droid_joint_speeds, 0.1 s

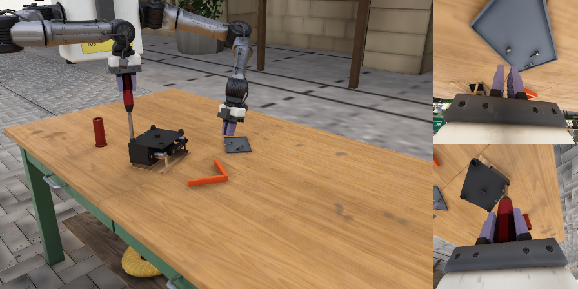R joints 91 31 -93 113 90 -88 -85, 450 -81 1050, -1 0 -100, -22 -98 1, 30. L joints 69 54 -102 94 85 -50 -39, 498 292 819, 5 -26 -96, 98 21 0, 11. Torso joints 377. Base. Camera 1633 -539 1363, -76 52 -39, 57 82 -2

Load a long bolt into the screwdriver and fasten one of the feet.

[-0.03, 0.00, -0.02, 0.00, -0.04, 0.02, 0.00, 1.00, 0.00, 0.00, 0.00, 0.00, 0.00, 0.00, 0.00, 0.89, 0.000, 0.000, 0.000, 0.00]
